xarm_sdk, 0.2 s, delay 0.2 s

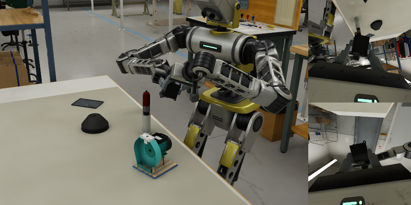R 441 99 297, 56 82 -7, -79 51 -33, 46. L 446 123 322, -25 -78 -58, 80 -50 33, 57. Base. Camera 1278 920 724, -62 -68 -38, -74 67 1
right.set_servo_cartesian([441.5, 99.2, 297.5, -102.8, 70.3, -46.5])
right.set_gripper_position(355)
left.set_servo_cartesian([446.3, 122.6, 322.1, 149.9, 48.2, 34.2])
left.set_gripper_position(440)
base.move(0.0, 0.0, 0.0)

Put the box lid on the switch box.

right.set_servo_cartesian([441.4, 98.9, 297.4, -102.8, 70.3, -46.6])
right.set_gripper_position(311)
left.set_servo_cartesian([448.8, 130.2, 327.6, 149.9, 48.2, 34.2])
base.move(-0.2, 0.0, 0.0)
